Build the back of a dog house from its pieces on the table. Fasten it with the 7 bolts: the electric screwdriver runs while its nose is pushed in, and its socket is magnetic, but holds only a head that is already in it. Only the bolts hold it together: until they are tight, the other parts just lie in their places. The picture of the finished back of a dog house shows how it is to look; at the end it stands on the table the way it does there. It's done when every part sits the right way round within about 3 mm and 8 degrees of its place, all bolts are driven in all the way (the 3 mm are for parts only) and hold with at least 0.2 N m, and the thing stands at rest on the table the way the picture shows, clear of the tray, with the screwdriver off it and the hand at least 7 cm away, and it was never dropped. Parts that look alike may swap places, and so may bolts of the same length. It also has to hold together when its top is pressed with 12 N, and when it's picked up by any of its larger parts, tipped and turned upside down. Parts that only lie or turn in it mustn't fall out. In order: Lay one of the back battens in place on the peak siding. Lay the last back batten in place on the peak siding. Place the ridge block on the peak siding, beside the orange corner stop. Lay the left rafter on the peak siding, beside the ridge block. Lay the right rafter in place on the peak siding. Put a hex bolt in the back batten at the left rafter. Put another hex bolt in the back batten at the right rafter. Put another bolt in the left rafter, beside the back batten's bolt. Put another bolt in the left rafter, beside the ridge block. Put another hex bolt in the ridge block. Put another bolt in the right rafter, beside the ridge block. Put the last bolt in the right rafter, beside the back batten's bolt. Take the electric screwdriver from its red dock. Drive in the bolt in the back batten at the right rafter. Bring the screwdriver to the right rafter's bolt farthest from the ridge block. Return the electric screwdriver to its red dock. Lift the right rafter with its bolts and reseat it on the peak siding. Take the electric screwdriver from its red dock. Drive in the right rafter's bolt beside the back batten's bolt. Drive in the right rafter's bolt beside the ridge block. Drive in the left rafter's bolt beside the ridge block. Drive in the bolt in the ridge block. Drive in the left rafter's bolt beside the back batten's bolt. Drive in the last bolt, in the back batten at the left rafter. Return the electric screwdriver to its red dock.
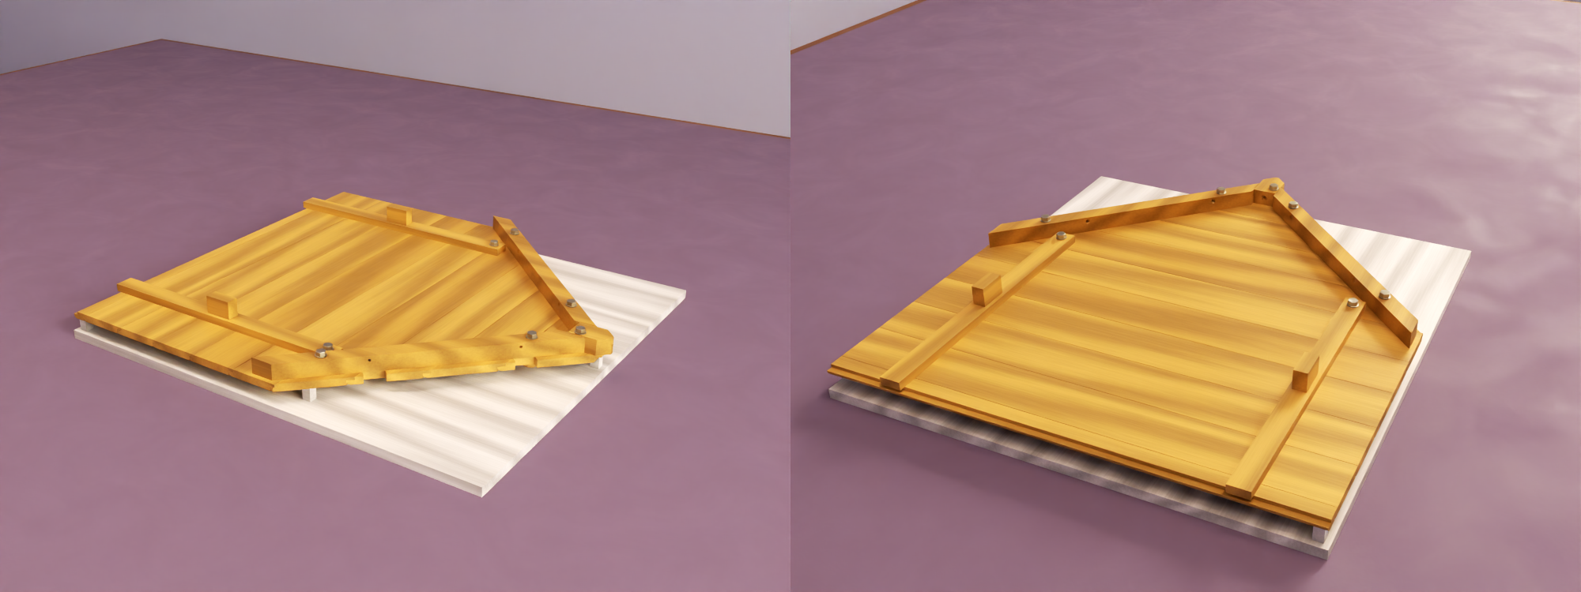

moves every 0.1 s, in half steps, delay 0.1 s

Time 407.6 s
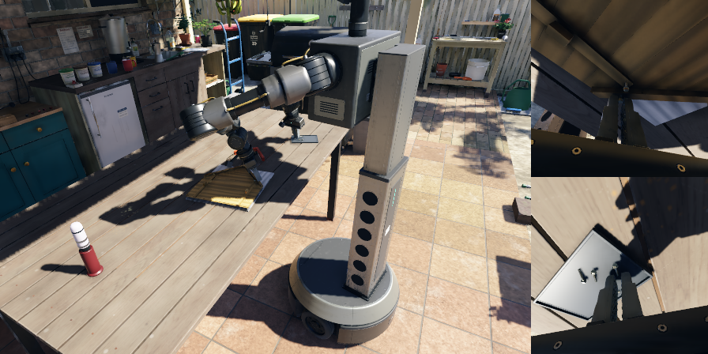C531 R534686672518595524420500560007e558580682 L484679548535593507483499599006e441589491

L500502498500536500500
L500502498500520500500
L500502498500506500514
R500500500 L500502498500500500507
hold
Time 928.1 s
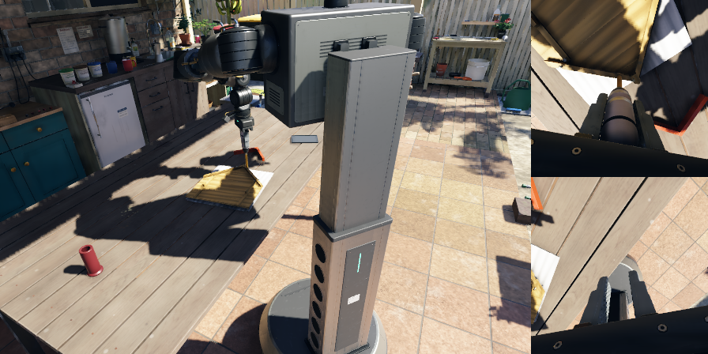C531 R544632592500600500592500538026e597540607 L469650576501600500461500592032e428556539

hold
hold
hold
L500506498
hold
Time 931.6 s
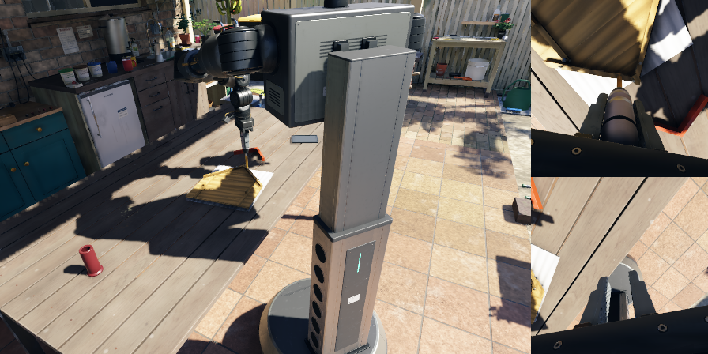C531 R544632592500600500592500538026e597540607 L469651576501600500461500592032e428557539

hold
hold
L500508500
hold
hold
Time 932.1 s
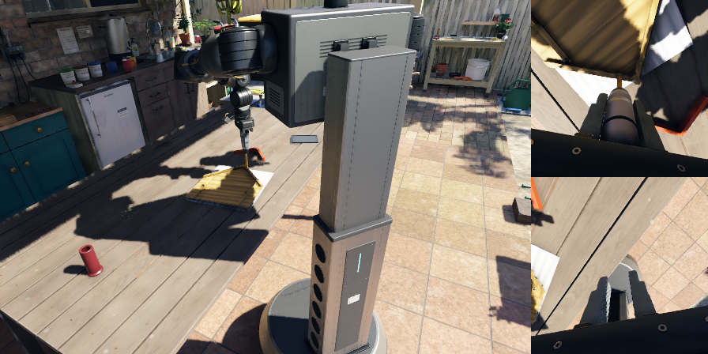C531 R544632592500600500592500538026e597540607 L469651576501600500461500592032e428557539

hold
hold
hold
hold
hold
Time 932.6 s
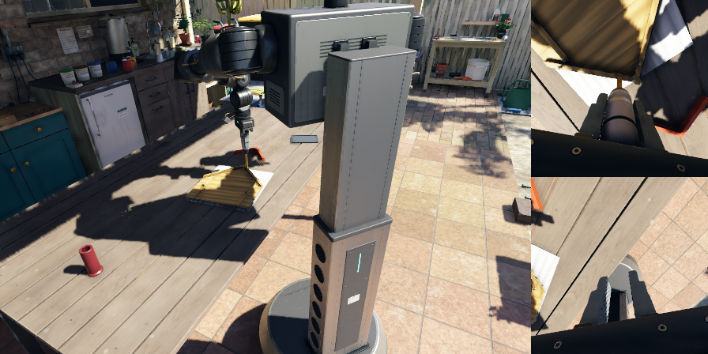C531 R544632592500600500592500538026e597540607 L469651576501600500461500592032e428557539

hold
hold
L500506498
hold
L500508500
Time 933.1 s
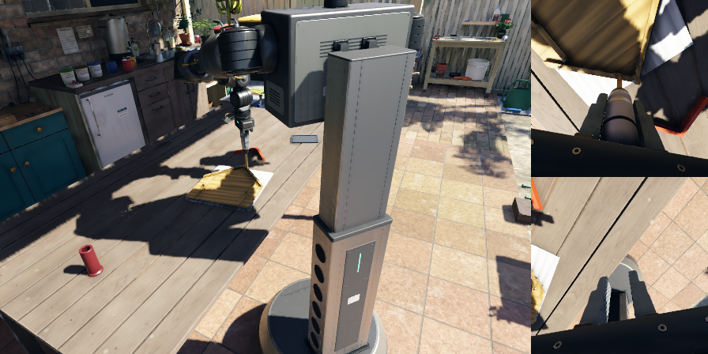C531 R544632592500600500592500538026e597540607 L469651576501600500461500592032e428557539

hold
hold
hold
L500506498
hold
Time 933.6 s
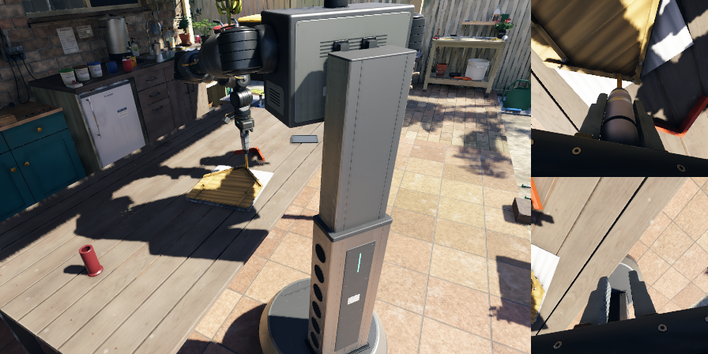C531 R544632592500600500592500538026e597540607 L469652576501600500461500592032e428557539

hold
hold
hold
L498506498
hold
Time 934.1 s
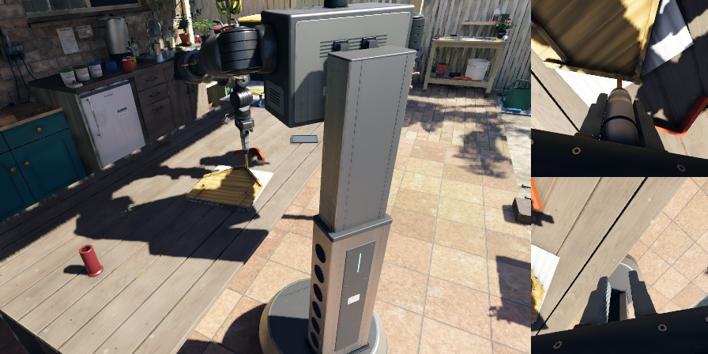C531 R544632592500600500592500538026e597540607 L469652576501600500461500592032e428557538

L498508500
hold
hold
hold
hold
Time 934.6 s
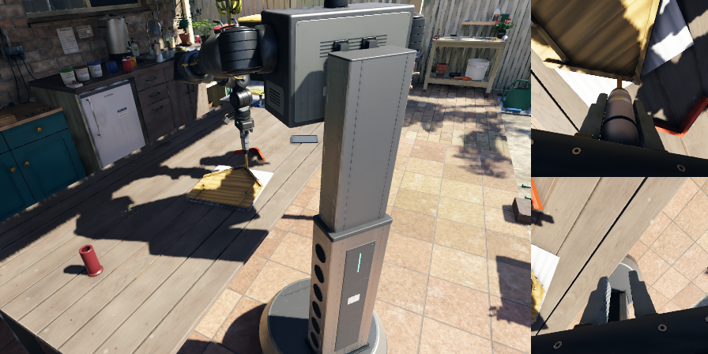C531 R544632592500600500592500538026e597540607 L469652576501600500461500592032e428557538

hold
hold
hold
hold
hold
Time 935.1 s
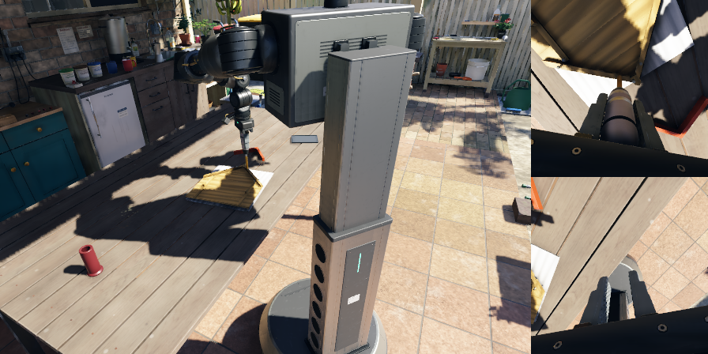C531 R544632592500600500592500538026e597540607 L469652576501600500461500592032e428557538

L500508500
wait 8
L500508500
hold
hold
hold
hold
hold
hold
hold
L500506500
L500500500
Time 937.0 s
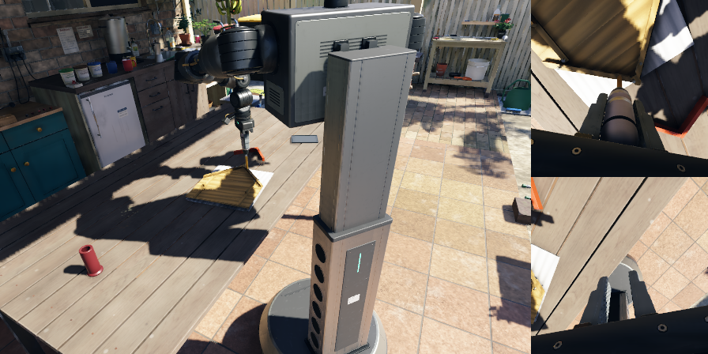C531 R544632592500600500592500538026e597540607 L469652576501600500461500592032e428557539

L498494502500500498500
L492496504498500494500
L488498506494500488500
L484498508492500484500
L482498510490500482500
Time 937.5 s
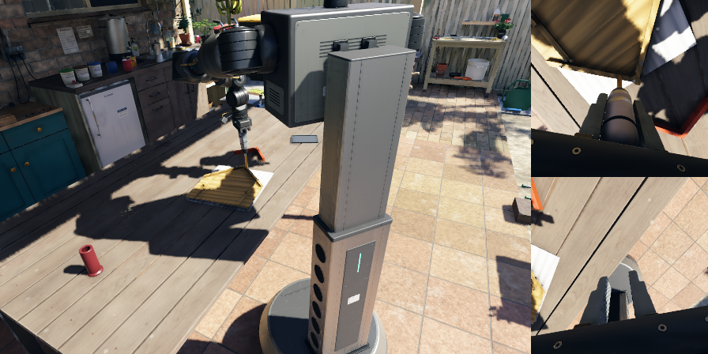C531 R544632592500600500592500538026e597540607 L467652577507600496461506592032e427557538

L478500512490500480500
L476502514488498478500
L474502514488498476500
L474504514488500478500
L476506514488500478500
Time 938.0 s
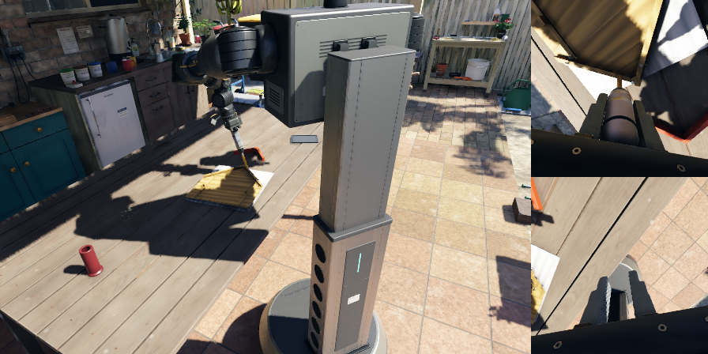C531 R544632592500600500592500538026e597540607 L461653580528595486464524590032e426558537

L480504512490500482500
L486502508494500488500
L490498504496500492500
L494496500
L496494500498500498500
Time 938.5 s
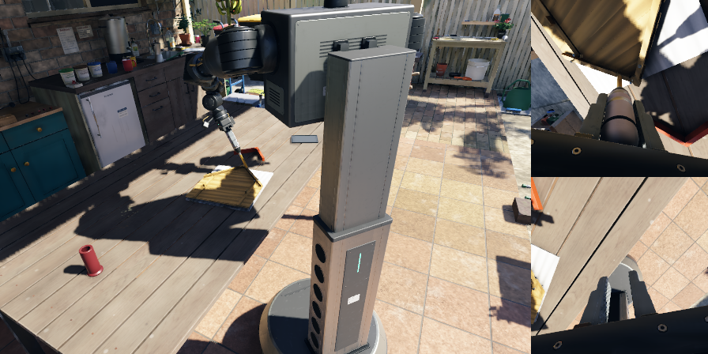C531 R544632592500600500592500538026e597540607 L457653582540589479468535588032e436560542

hold
L500496500
hold
hold
hold
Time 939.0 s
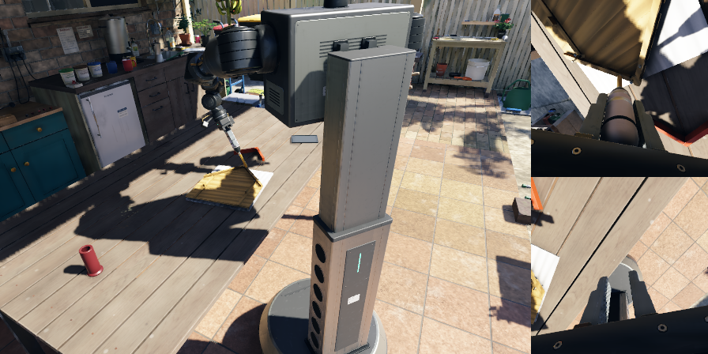C531 R544632592500600500592500538026e597540607 L457653582541589479468536588032e437560543

hold
hold
hold
L500498500500500498500
hold
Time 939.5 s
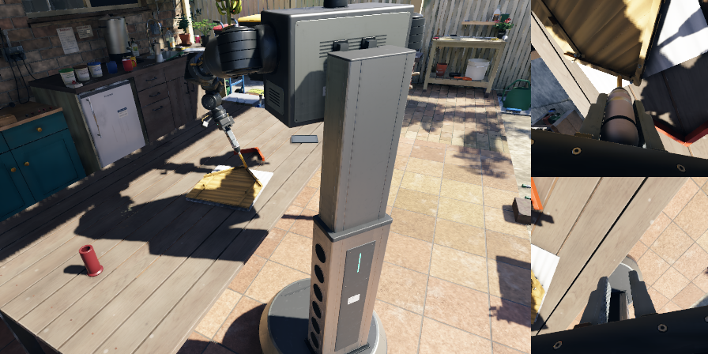C531 R544632592500600500592500538026e597540607 L457653582541589479468536588032e437560543

hold
hold
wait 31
L502484498500500502500
L502466496502498506500
L510462498508496518500
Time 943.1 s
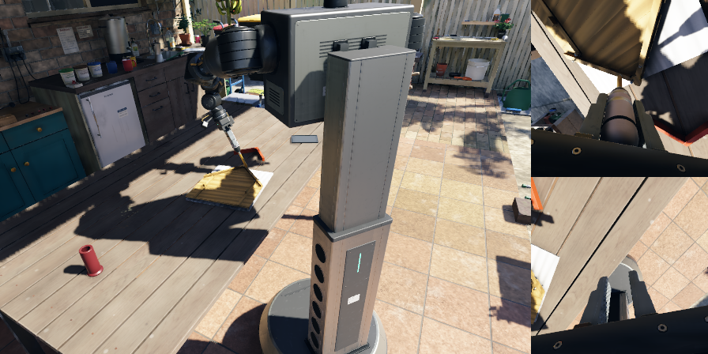C531 R544632592500600500592500538026e597540607 L457652582541589479468536588032e436559543

L524470500516494532500
L536478502520494542500
L542482502522494546500e498480506
L538490504520496538500
L528498504514498526500
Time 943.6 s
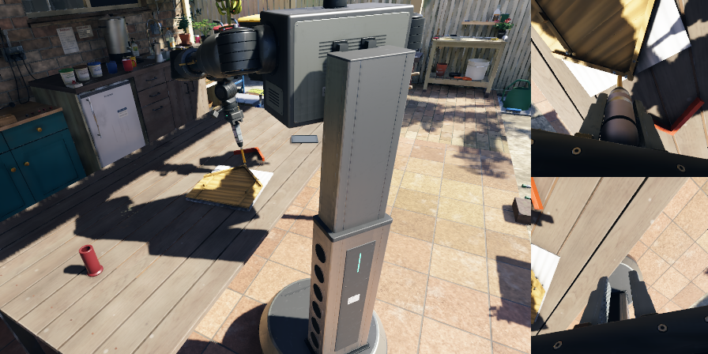C531 R543632592500600500592500538026e597540607 L463645582513599493457512589032e426554538

L512500502506500512500
L504500500502500504500
hold
hold
hold
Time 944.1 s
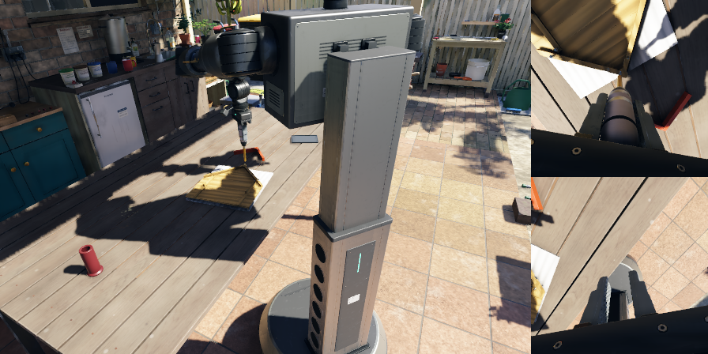C531 R543632592500600500592500538026e597540607 L466645583501600500455501589032e429553541

L500498500500500502500
L500498500
hold
hold
hold
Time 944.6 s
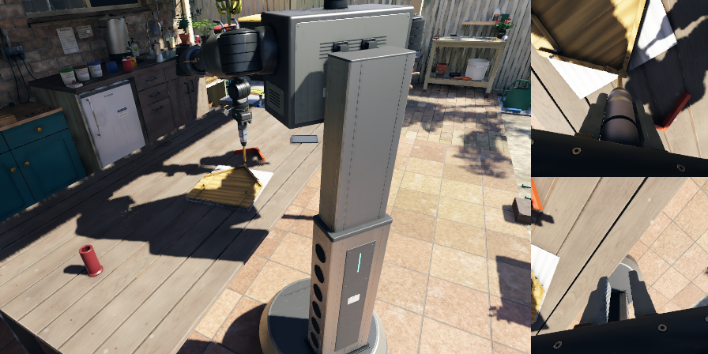C531 R544632592500600500592500538026e597540607 L466645583500600500455500589032e430553541

hold
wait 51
L500500498
L498508498
L498514498
L498512498
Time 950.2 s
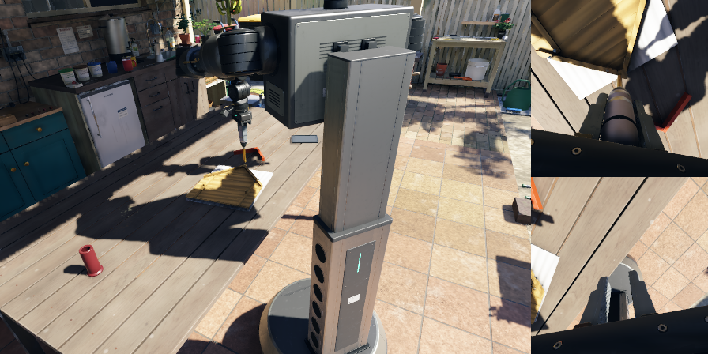C531 R544632592500600500592500538026e597540607 L466647583500600500455500589032e430554541

L500508500
L500506500
L500504498
L500504498
hold
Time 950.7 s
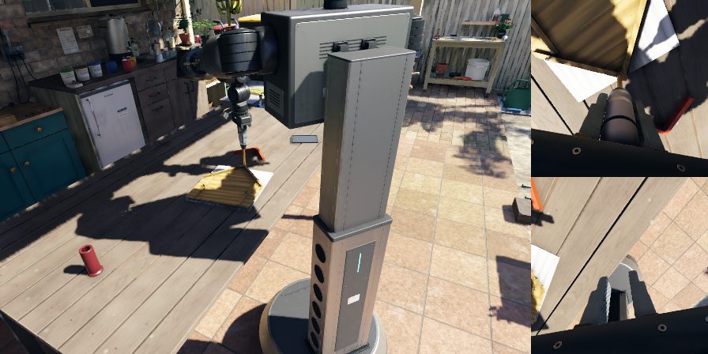C531 R544632592500600500592500538026e597540607 L466649583500600500455500589032e430556541

L500502500
L498502500
hold
hold
hold
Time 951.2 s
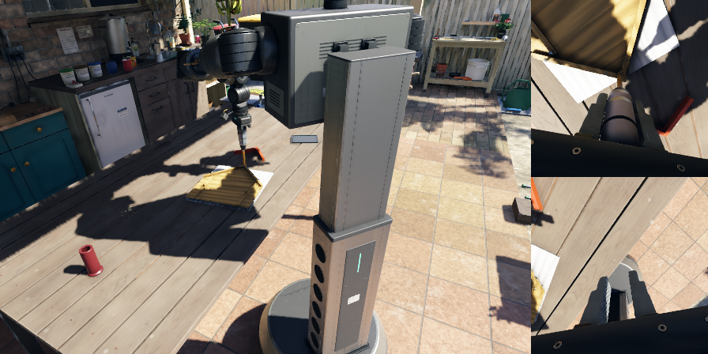C531 R544632592500600500592500538026e597540607 L466650583500600500455500589032e430556540

hold
hold
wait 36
L500502500
L500504500
L500506500
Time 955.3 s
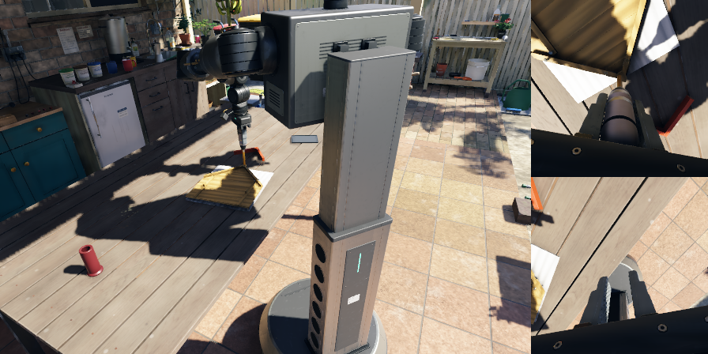C531 R544632592500600500592500538026e597540607 L465650583500600500455500589032e430556540

L500508500
hold
hold
hold
L500506500
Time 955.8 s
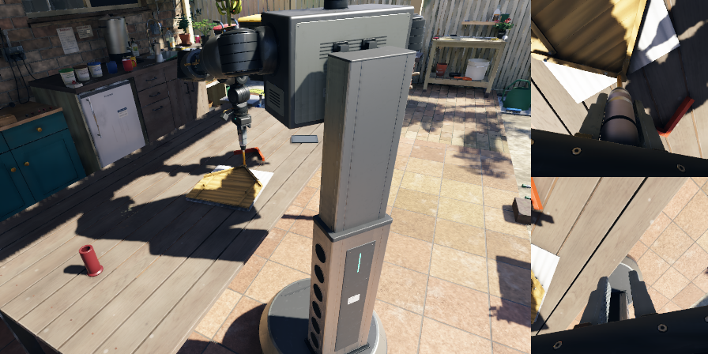C531 R544632592500600500592500538026e597540607 L466650583500600500455500589032e430556541

hold
L500508500
hold
hold
hold
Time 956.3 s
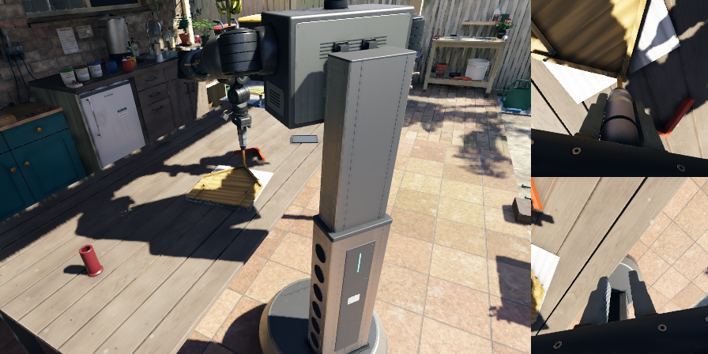C531 R544632592500600500592500538026e597540607 L466651583500600500455500589032e431557541

hold
L500506502
hold
hold
hold
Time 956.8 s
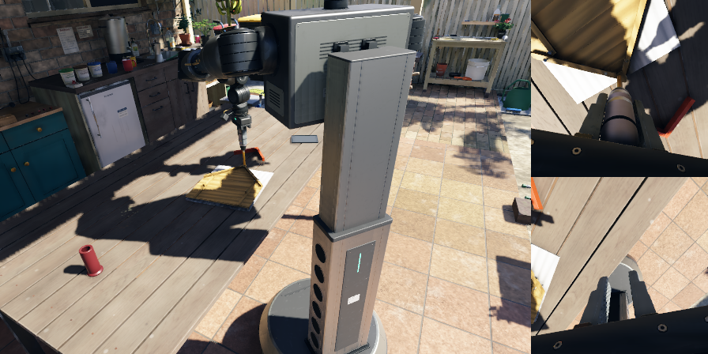C531 R544632592500600500592500538026e597540607 L466651583500600499455501589032e431557541

L498506500
hold
hold
L500506500
hold
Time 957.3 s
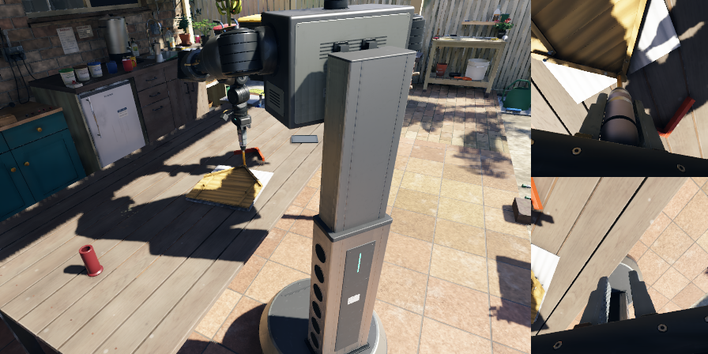C531 R544632592500600500592500538026e597540607 L465651583501600499455501589032e431557541

hold
hold
L500506500
hold
L500508500
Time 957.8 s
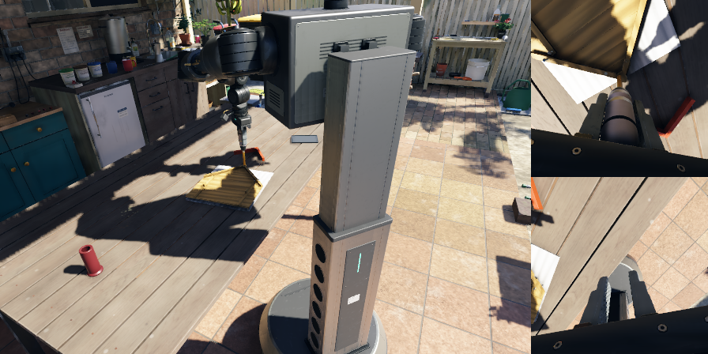C531 R544632592500600500592500538026e597540607 L465651583500600500455501589032e431557541

hold
hold
hold
hold
hold
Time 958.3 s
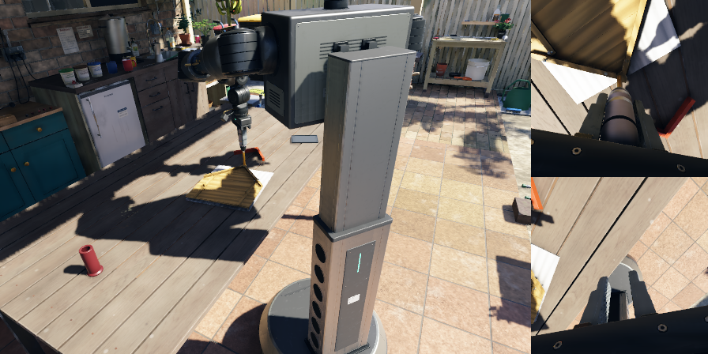C531 R544632592500600500592500538026e597540607 L466651583500600500455501589032e431557541

hold
hold
L500506500
hold
hold
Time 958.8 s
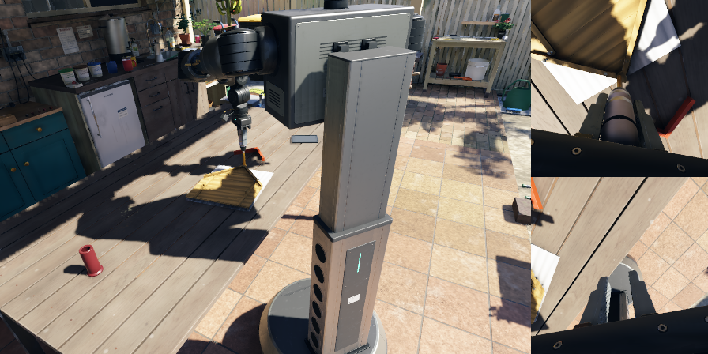C531 R544632592500600500592500538026e597540607 L466651583500600500455501589032e431557541

L500506500
hold
L500508500
hold
hold
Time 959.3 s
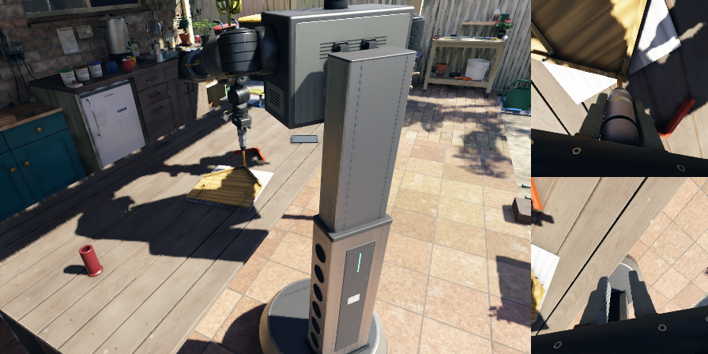C531 R544632592500600500592500538026e597540607 L466651583500600500455501589032e431557541

hold
hold
L500508500
hold
hold
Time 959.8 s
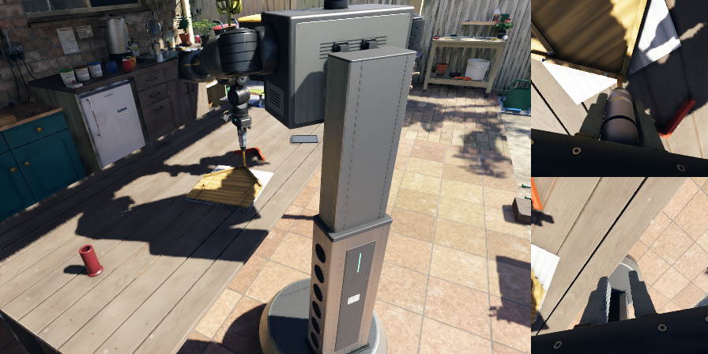C531 R544632592500600500592500538026e597540607 L466652583500600500455500589032e431557541

hold
L498508498
hold
hold
L500506500
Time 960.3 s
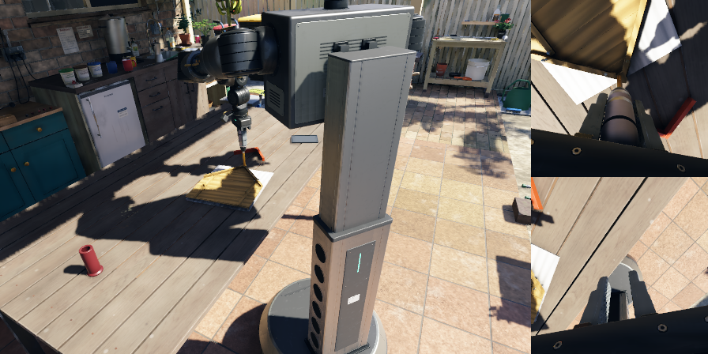C531 R544632592500600500592500538026e597540607 L465652583501600500455500589032e430558540

hold
hold
hold
L502506500
hold
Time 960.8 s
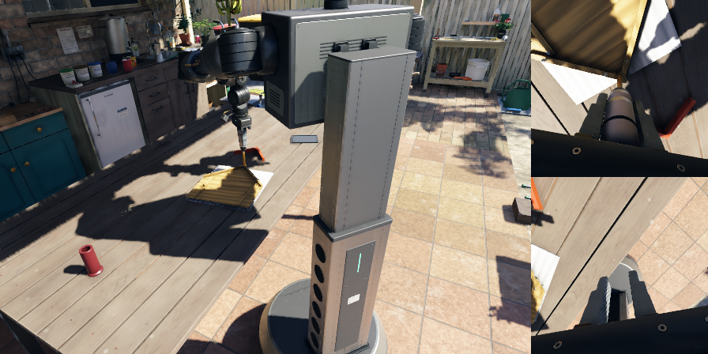C531 R544632592500600500592500538026e597540607 L465652583500600500455500589032e431558541

hold
L500506500
L500508500
hold
hold
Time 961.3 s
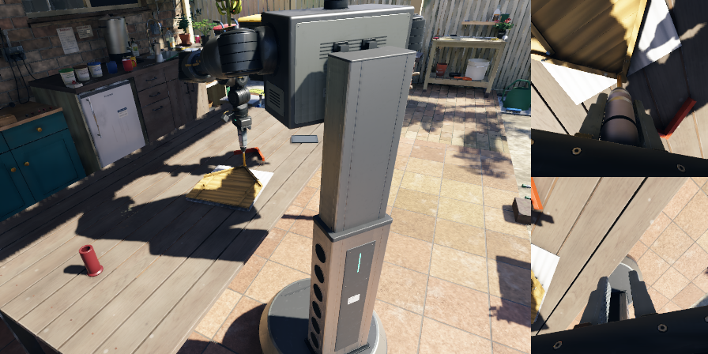C531 R544632592500600500592500538026e597540607 L466652583500600500455500589032e431558541

L498506500
hold
hold
L500508500
hold
hold
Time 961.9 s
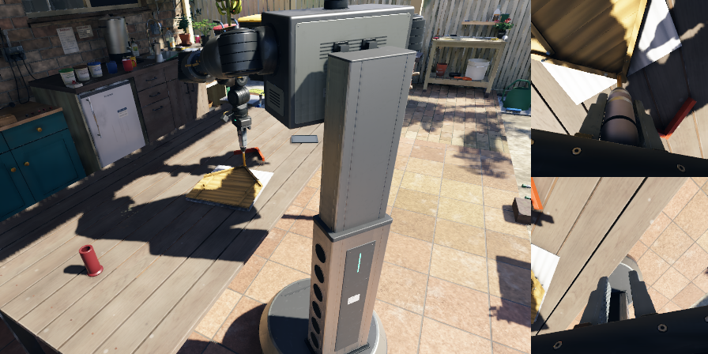C531 R544632592500600500592500538026e597540607 L465652583500600500455501589032e431558541

hold
hold
hold
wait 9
L500502500
L498498498
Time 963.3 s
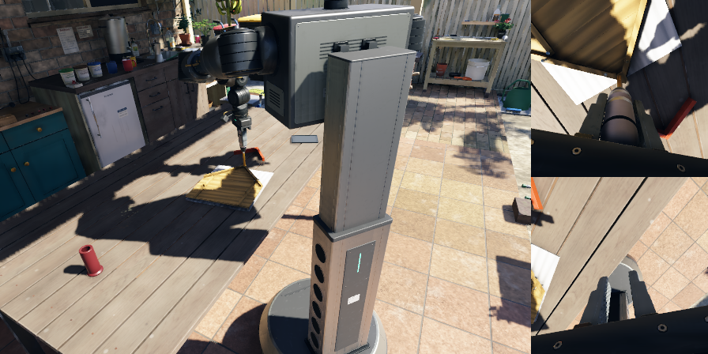C531 R544632592500600500592500538026e597540607 L465652583500600500455500589032e431558541

L498498494506502500500
L498500488512502500500
L498500482518500500500
L496502476522500500500
L498502472526500500500
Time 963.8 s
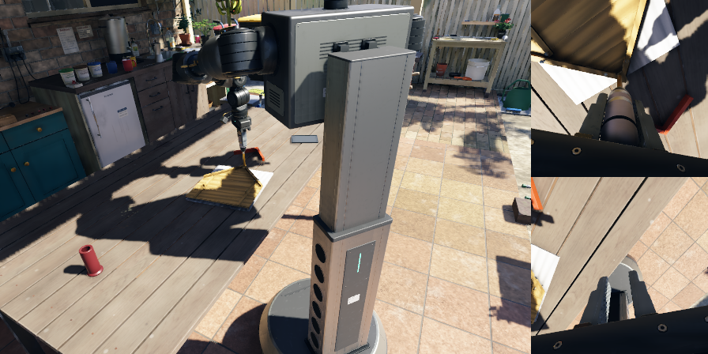C531 R544632592500600500592500538026e597540607 L465651581500600507456493589032e425558537

L500504470526500502500
L500506470526500502500
L500506468526500502500
L500508470524500500500e470520456
L500508472520500500500
